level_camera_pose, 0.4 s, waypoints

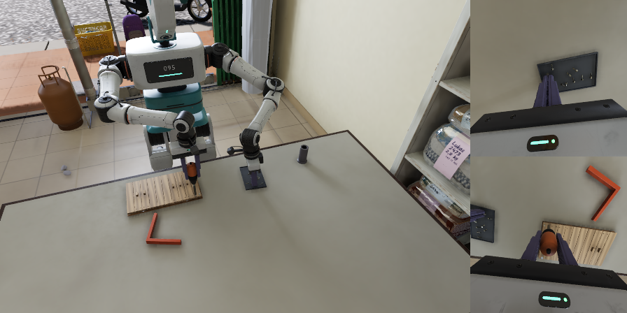R -186 856 862, 0 100 0, -96 0 -29, 38. L 70 979 931, 9 100 1, -12 0 99, 2. Base. Camera 1761, -1 66 75, 100 2 0
R454714465500600500404500471038 L518745483509600501488500599002 B500500500

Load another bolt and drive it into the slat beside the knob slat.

R454715466500600500404500470028 L513737483500600496485504599000
